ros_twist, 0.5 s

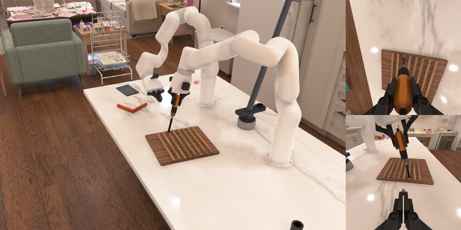R 408 -294 892, 0 93 -37, 100 0 0, 2. L 397 -106 957, 25 -2 -97, -97 0 -25, 27. Camera 1141 1253 1740, -41 -77 -49, -89 46 2

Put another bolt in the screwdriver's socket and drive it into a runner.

right_twist: {linear: {x: 0.000, y: 0.044, z: 0.000}, angular: {x: 0.00, y: 0.00, z: 0.00}}
right_gripper: {position: 0.000}
left_twist: {linear: {x: -0.046, y: 0.000, z: -0.011}, angular: {x: 0.00, y: -0.26, z: 0.00}}
left_gripper: {position: 0.001}
